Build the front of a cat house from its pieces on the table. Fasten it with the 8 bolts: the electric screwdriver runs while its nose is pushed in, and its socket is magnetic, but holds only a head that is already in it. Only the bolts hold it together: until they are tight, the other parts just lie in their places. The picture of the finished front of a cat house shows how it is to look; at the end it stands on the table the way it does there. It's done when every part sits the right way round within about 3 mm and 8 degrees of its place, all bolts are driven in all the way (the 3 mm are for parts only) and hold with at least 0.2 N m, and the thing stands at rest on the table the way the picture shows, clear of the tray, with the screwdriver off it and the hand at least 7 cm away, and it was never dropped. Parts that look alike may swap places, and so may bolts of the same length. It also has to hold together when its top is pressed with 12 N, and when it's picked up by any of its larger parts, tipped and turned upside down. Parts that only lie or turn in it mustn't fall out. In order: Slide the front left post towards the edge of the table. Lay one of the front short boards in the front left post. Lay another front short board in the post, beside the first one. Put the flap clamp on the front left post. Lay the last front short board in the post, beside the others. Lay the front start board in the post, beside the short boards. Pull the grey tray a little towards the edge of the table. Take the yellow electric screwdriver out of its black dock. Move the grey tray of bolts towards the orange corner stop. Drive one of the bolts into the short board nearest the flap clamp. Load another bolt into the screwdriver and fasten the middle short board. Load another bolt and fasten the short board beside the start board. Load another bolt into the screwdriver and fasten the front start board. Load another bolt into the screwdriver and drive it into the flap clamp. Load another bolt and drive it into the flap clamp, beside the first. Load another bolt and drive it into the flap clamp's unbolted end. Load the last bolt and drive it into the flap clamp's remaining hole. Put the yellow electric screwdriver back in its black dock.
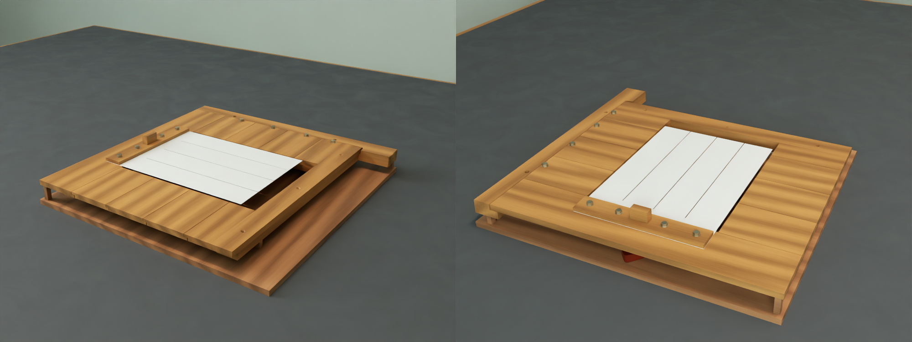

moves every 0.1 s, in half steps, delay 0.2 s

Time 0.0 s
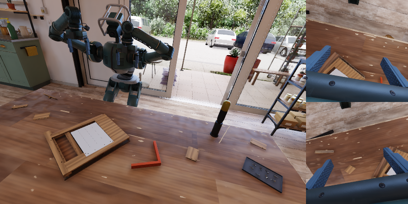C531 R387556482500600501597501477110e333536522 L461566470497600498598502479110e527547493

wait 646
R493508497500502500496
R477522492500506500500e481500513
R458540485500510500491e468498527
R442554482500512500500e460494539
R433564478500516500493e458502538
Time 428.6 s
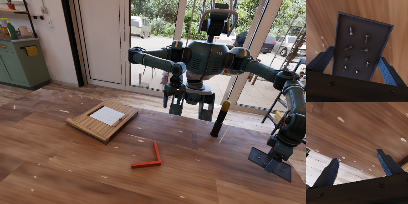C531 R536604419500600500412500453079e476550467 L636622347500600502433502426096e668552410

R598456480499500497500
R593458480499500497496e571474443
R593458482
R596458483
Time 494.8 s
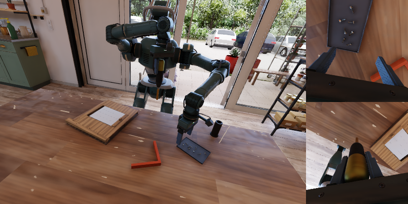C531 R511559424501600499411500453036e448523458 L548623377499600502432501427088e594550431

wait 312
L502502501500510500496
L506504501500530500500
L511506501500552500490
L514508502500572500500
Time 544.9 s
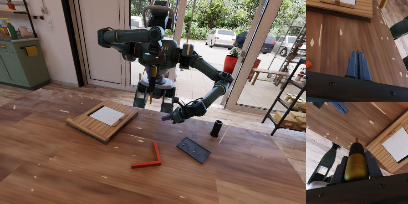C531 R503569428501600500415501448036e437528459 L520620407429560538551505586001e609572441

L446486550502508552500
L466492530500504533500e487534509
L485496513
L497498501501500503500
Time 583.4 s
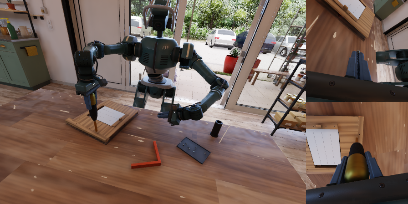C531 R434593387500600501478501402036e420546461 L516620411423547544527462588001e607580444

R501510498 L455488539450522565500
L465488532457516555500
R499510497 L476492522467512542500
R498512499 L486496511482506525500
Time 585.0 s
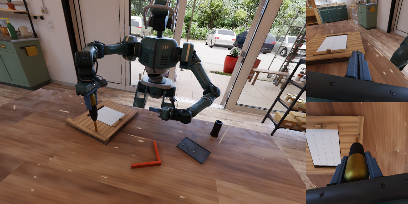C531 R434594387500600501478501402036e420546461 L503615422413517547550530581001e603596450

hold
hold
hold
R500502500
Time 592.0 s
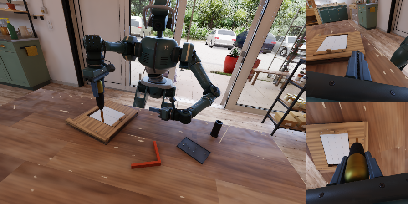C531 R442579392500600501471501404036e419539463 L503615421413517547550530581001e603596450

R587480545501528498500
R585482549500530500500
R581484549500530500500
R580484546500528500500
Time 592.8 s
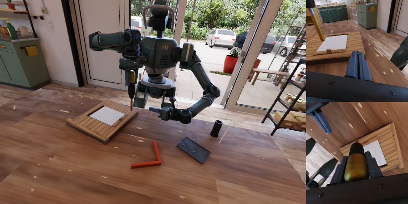C531 R479572413500600500433500425036e423535461 L503615421414517547550530581001e603596450

R584482548500528500500
R583486545500526500500
R563496534500520500500
R536508521501512498500
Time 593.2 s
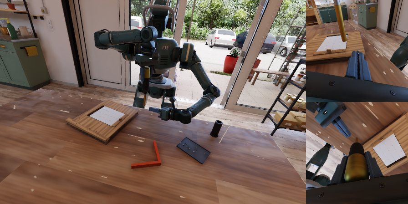C531 R496569423500600500419500441036e432531459 L503615421414517547550530581001e603596450

R514510509
hold
hold
hold
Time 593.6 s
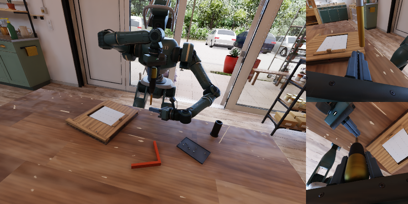C531 R503570427501600500415501447036e437531457 L503615421413517547550530581001e603596450

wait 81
R499500493
R498502486
R498504486 L500498500
R500504491
R501506498
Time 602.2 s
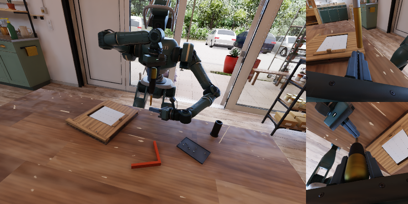C531 R503571425501600500415501447036e438531457 L503615421413517547550530581001e603596450

R499508502
R499506502
R501502503
R503500504
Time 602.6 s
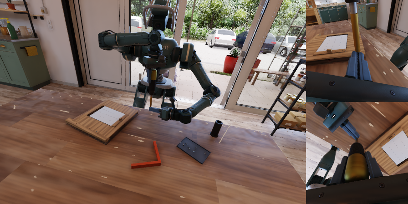C531 R503572424501600500415501447036e438532457 L503615421414517547550530581001e603596450

R505500504
R503500504 L502498501508500497500
R501500503500500500500 L501500503519500489500
L503500504523500484500e500486491
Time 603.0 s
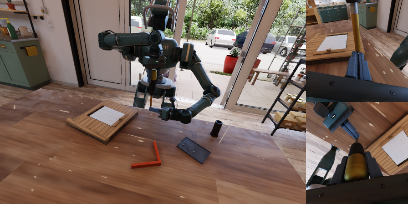C531 R503572425500600500415500447036e438532457 L503616422414518547550530581001e603596450

L503498504526500483500
R500500500 L504498502525500485500
L501498503522500486500
R498502499500470500500 L501498503516500490500
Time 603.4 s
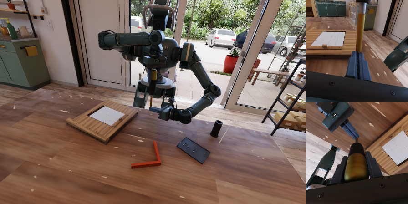C531 R504572425500600500415500447036e438531457 L504616422415519550552513584001e603593449

R498502499500430500500
R498502499500406500500 L500498500
R500500500499398502500
R500500500500394500500
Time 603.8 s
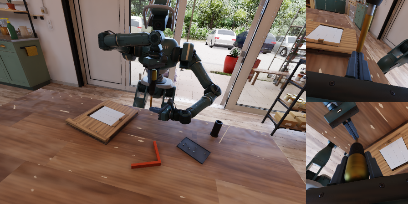C531 R504573425501600500424500435036e438533457 L504617422417519552553499585001e602593448

R500500500500392500500e499494502
R500500500500422500500e497482505
R500498500500466500500
R500498500500522500500
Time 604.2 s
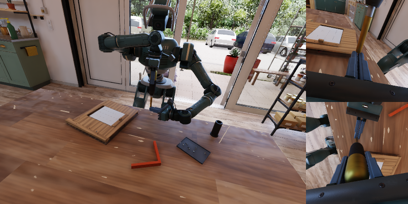C531 R504573424500600500498500400036e438534456 L504617422417519552553499585001e602593448

R500500500500570500500
R500500500500568500500
R500498500500534500500
hold
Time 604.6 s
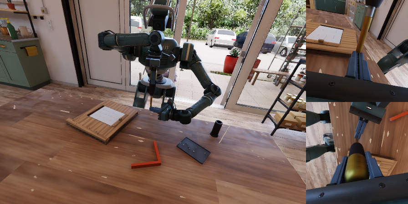C531 R504573424500600500491500400036e437532457 L504617422417519552553499585001e602593448

hold
hold
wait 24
L500498500500500500514
L500500500500500500513
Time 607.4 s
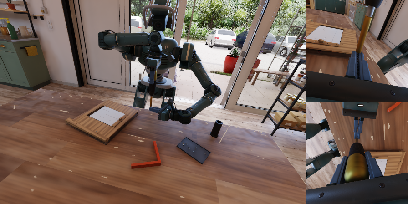C531 R504573424500600500476501403036e438531457 L504616422417519552553499585001e602593448

hold
hold
hold
R488496503 L510500493502500496500
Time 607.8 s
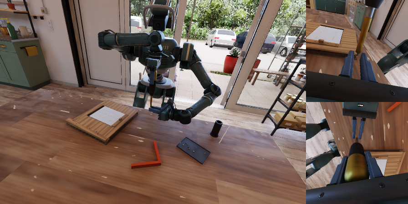C531 R504573424500600500476500403036e438531457 L504616422417519552553499585014e602593448

R471492506 L524498482506498487500
R447494495 L538504467513492467500
R427500477 L545512455524484440500
R411508463 L552518445532474422500
R405508458 L557518440535466415500
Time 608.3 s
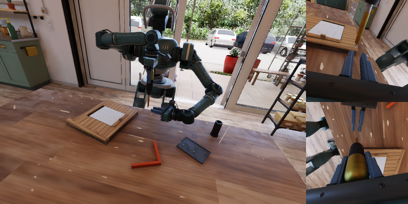C531 R498572424500600500476500403036e433531459 L508617419418525551550490586014e604589447

R405508458 L559520439531458415500
R406512460 L562520438528450416500
R407514463 L562518438525442419500e500436480
R406510465 L561516440519436421500
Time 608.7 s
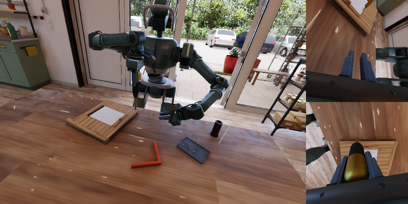C531 R479574416501600500476501403036e421534462 L521621407432558544512450586014e607576442

R407506463 L561516440512432426500
R408510461500498500500 L565520438508428431500
R409512459 L566524434504422435500
R410512460 L567526432498418439500
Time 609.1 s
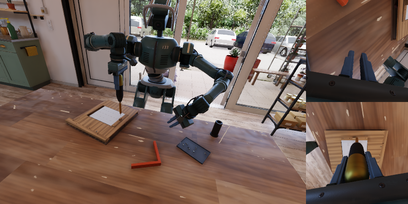C531 R459577408501600500476501403036e413537466 L535624395457585529445450567014e606564438

R409510464 L566532434492416447500
R408510466 L562538438490418456500
R411512467 L553538452489430466500
R422514468 L538528465489450477500
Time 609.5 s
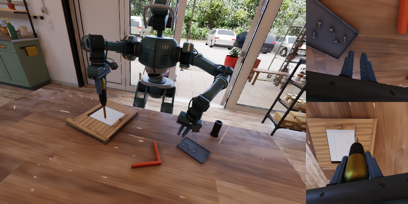C531 R440580400501600501477501403036e410539468 L550628383485598511404483522014e602559435

R445520476 L523516480493472488500
R468528487 L511506492
R488528497 L501500498498498499500
R497518501
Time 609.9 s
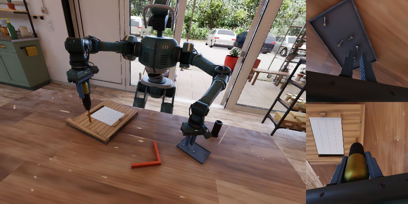C531 R424584393501600501477501403036e411541467 L558634376501600502401501484014e599559433

R501506503
hold
hold
hold
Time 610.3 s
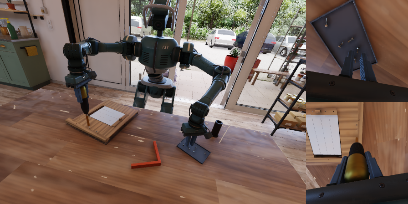C531 R423589393501600500477500403036e410543468 L559634376501600501402501483014e599559433

hold
hold
hold
hold
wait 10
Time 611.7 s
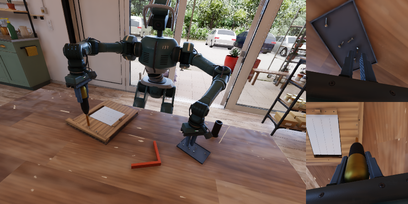C531 R423589393501600500477501403036e410543468 L558634376501600502401501483014e599559434

hold
hold
hold
hold
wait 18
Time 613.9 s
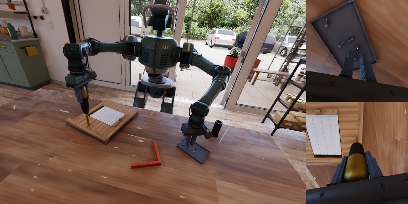C531 R423589393501600500477501403036e410543468 L558634376501600502401501483014e599559433

hold
hold
hold
hold
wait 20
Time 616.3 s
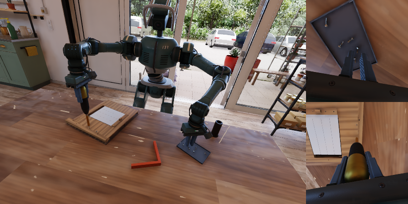C531 R423589393501600500477501403036e410543468 L558634376501600502401501483014e599559433

hold
hold
hold
hold
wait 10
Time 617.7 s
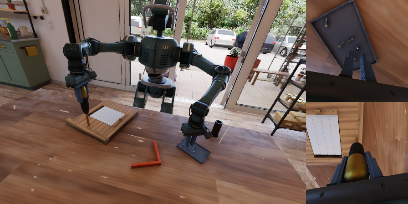C531 R423589393501600500477501403036e410543468 L558634376501600502401501483014e599559433

hold
hold
hold
hold
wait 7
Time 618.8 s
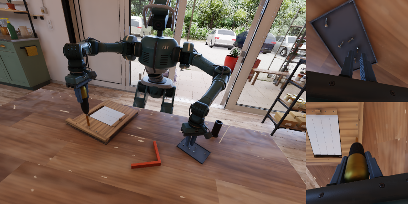C531 R423589393501600500477501403036e410543468 L558634376501600502401501483014e599559433

hold
hold
hold
hold
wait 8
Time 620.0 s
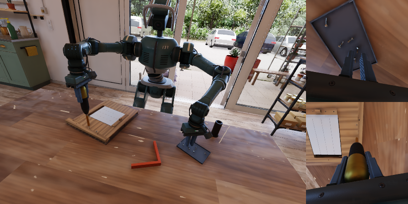C531 R423589393501600500477501403036e410543468 L558634376501600502401501483014e599559433

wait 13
R502498501 L500502500500498500492
R502500501 L499510502502494501500
R502502501 L497518505502488501500
R500502500 L497520505
